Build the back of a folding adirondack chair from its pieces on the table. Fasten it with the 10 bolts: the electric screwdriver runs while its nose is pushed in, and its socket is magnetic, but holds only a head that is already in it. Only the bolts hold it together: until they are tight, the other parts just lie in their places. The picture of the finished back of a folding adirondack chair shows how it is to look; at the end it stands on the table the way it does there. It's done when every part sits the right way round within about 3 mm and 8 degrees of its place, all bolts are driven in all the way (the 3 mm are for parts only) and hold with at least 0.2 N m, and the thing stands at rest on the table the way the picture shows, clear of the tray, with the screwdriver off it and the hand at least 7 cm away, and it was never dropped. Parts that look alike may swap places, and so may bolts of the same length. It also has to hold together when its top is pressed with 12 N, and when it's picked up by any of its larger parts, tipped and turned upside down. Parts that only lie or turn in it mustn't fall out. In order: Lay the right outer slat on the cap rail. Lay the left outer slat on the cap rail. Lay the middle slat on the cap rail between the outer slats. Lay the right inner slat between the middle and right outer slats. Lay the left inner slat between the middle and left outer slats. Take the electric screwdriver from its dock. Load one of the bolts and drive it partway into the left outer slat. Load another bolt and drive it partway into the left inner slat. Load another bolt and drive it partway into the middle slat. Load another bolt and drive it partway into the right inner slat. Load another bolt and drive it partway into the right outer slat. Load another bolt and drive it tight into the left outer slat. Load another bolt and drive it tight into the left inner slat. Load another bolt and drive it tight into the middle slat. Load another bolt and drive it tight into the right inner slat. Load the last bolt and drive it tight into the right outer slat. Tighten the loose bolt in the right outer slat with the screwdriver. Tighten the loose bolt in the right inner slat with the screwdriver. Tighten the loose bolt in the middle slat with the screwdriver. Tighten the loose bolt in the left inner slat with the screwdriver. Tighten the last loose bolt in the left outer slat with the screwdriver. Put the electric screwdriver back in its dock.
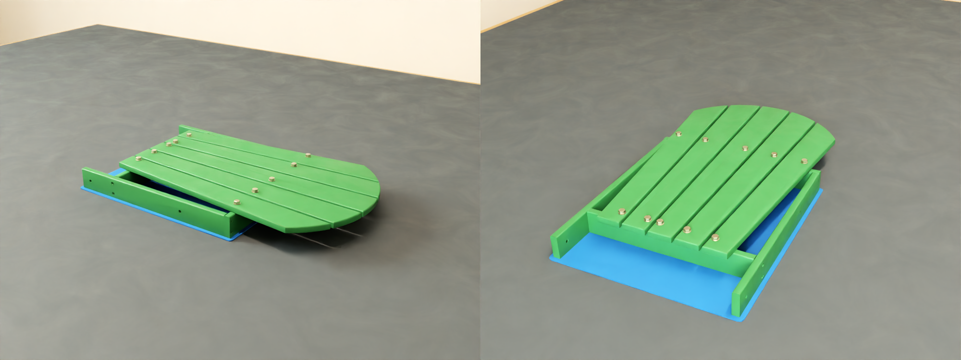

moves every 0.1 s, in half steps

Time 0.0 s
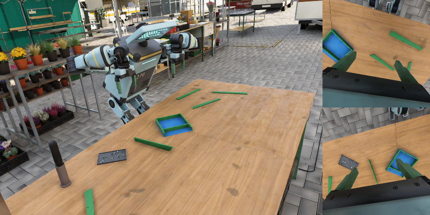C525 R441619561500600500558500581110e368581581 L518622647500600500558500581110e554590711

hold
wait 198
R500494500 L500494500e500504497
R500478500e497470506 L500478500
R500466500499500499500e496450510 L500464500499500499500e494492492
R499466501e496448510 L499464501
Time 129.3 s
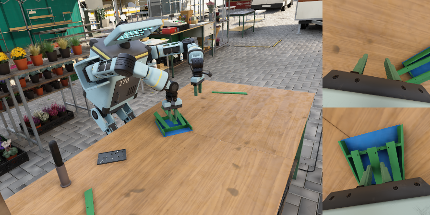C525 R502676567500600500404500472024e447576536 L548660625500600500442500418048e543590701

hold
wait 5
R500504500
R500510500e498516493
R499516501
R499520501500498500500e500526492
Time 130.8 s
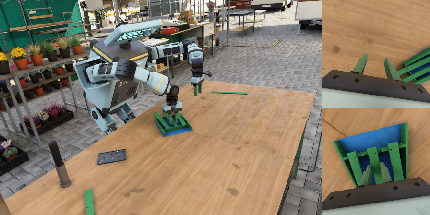C525 R502681567500600500404500471024e448582534 L548660625500600500442500418048e543591701

R500502500500500500515
R500502500500500500507
hold
hold
hold
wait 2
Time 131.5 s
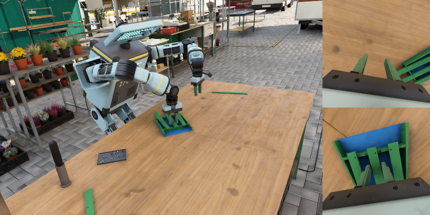C525 R502681567500600500404500471031e448583534 L548660625500600500442500418048e543591701

R500498500
R500496500
R500492500
R500486500
R500480500
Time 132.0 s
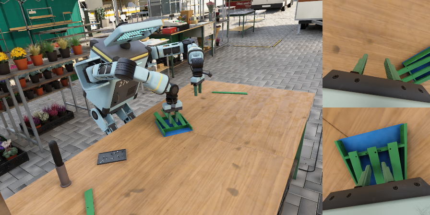C525 R502679567500600500404500471031e447582534 L548660625500600500442500418048e543591701

R500476500
R500474500
R500474500
R500478500
R500486500
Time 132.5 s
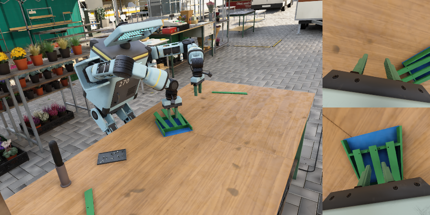C525 R502672567500600500404500471031e446578533 L548660625500600500442500418048e543591701

R500494500
hold
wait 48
R500500497 L501500501500500500503
R495496490 L507502510
R489494482 L514506521500498500494
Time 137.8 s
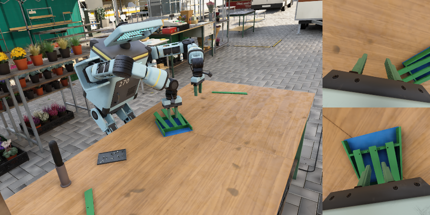C525 R502672566500600500404500472031e445577532 L549660626500600500442500418051e543591702

R480490465 L527510538500496500500
R472486447 L541512556500494500500
R465480438 L551514569500492500500e488504554
R460478431e437502450 L557516577501490499500
R459478427 L559518578500490500500
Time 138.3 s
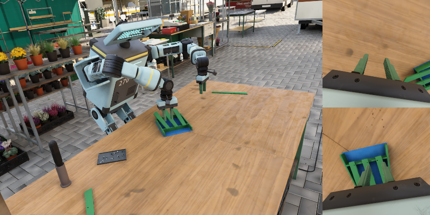C525 R494667552501600500404501471031e433575523 L561663642500600500448500415046e540592714

R454484426 L557522580500490500500
R459476427 L559518578500490500500
R460478428e430514463 L560518579500490500500
R465480435 L559518578501490499500
R468486443 L559518578501490499500
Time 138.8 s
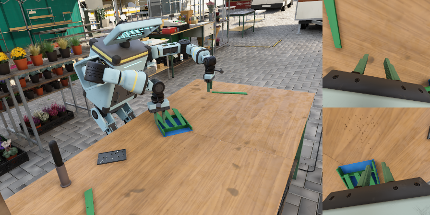C525 R483662533501600500404501472031e414577513 L576669663499600500456500410046e536596726

R478490461 L559520578500492500500
R486494479 L560520579500492500500
R494496492 L560520579500490500500
L556520578501490499500
L550522567501492499500
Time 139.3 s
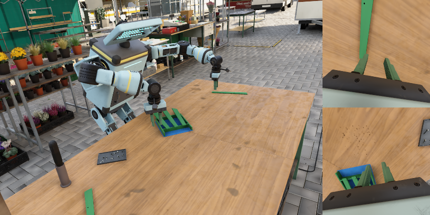C525 R479660527500600500404500471031e409577511 L593674685499600500464500407046e534599730

L541526553499494499500
L528528534499496499500
L515528519
L505522507501498499500
L499514501
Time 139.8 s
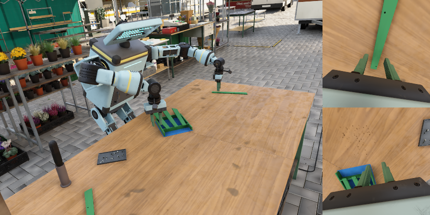C525 R479660527500600500404500472031e409577511 L599681693500600500467500406046e535602729

L499506499e504494498
hold
hold
hold
hold
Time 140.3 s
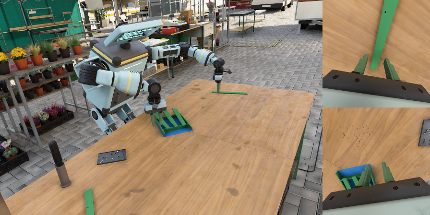C525 R479660527500600500404500472031e409578511 L599682693500600500468500405046e535601728

hold
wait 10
L501504499
L501508499500502500500
L501510499
L500510500
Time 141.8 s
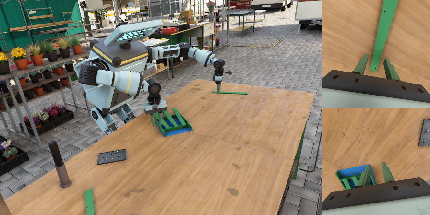C525 R479660527500600500404500472031e409578511 L599683693500600500467500406046e535602728

L500510500
L500510500
L500510500
L500510500
L500510500
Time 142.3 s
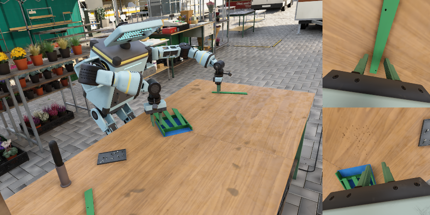C525 R479660527500600500404500472031e409578511 L599686693500600500467500406046e536603727

L500508500
L500506500
L501504499
L501504499
L500504500
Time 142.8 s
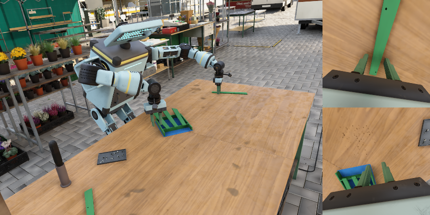C525 R479660527500600500404500472031e409578511 L599688693500600500467500406046e536604726

L500500500
hold
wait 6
L500498500
L500496500
L500496500
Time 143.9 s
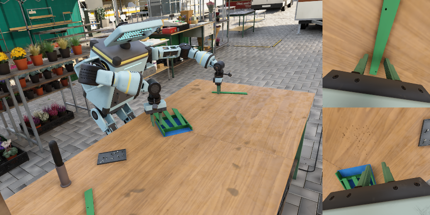C525 R479660527500600500404500472031e409578511 L599687693500600500467500406046e536603727

L499496499
hold
L500500500
L500500500500500500460
L500500500500500500460
L500500500500500500460
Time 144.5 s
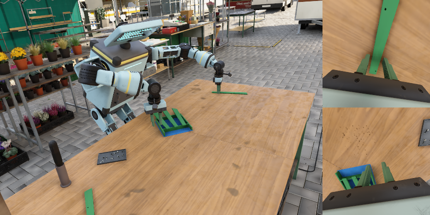C525 R479660527500600500404500472031e409578511 L599687693500600500467500406030e536603727

L500500500500500500470
hold
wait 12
L500498500
L500494500
L500486500
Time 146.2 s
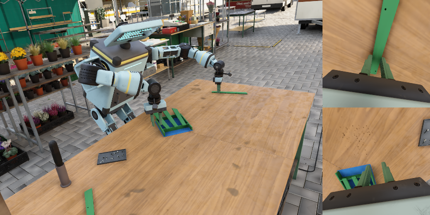C525 R479660527500600500404500472031e409578511 L599686693500600500467500406024e536603727

L500476500
L500466500
L500458500
L499456499500502500500
L495460493500506500500
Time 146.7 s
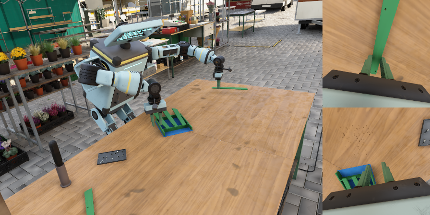C525 R479660527500600500404500472031e409578511 L599677692500600500466500406024e534600730

L487470485500514500500
L478478474500524500500
L471488463500534500500
L464494453500542500500
L458498448500546500500
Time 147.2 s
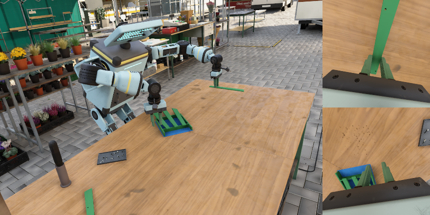C525 R479660527500600500404500472031e409578511 L591672683500600500439500420024e534598731

L458498448500546500500
L457498450500546500500e504492493
L458498448499546501500
L457500447499546501500
L458502448500546500500
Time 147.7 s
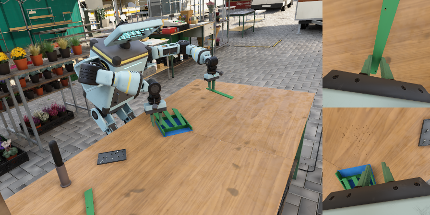C525 R479660527500600500404500472031e409578511 L579672669500600500411500454024e535597729

L460498449500546500500
L458498448500548500500
L460498449500546500500
L461498448499546501500e512492473
L461498448499546501500
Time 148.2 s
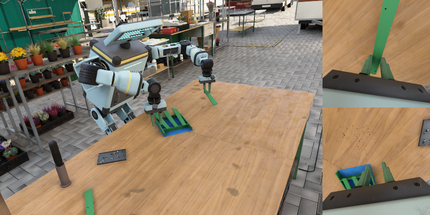C525 R479660527500600500404500472031e409577511 L569671655500600500400500497024e537596724

L458498448500546500500
L458500451500546500500
L460498449500546500500
L458498448499546501500
L459498447499546501500
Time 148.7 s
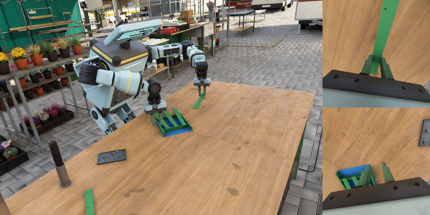C525 R479660527500600500404500472031e409577511 L557671641500600500408500540024e540596715

L460498449500546500500e511492458
L458498448499546499500
L458498448499548501500
L459496447499548501500
L460498449500546500500
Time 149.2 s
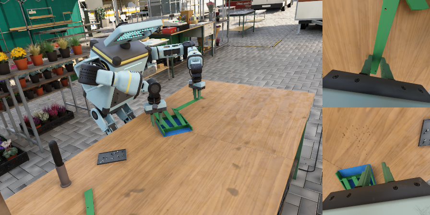C525 R479660527500600500404500471031e409578511 L546670627500600500435500576024e543595703

L460500449500546500500
L460500449500546500500e502496448
L460498449499546501500
L458498448499546501500
L455502451500546500500
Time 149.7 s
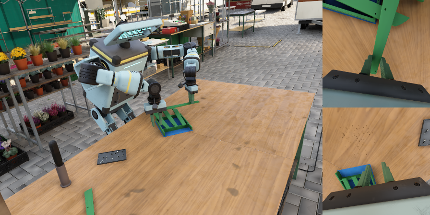C525 R479660527500600500404500472031e409577511 L535670613500600500474500596024e543595688

L457498450499546499500
L460498449500546500500
L460498449500546500500e493496442
L460498449499546501500
L458496451499546501500
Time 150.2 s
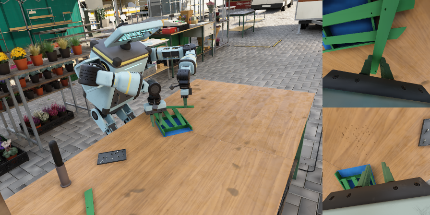C525 R479660527500600500404500471031e409579511 L523670599500600500517500598024e542596673

L459492447500546500500
L458500448500546500500
L458500448500546500500
L457500450500546500500
L458498448500548500500
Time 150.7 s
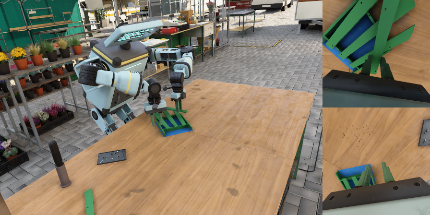C525 R479660527500600500404500472031e409578511 L512669585500600500558500581024e537597658

L459498447500546500500
L458498448499546501500e468498446
L458498448499546501500
L460498449499546499500
L460506455500544500500
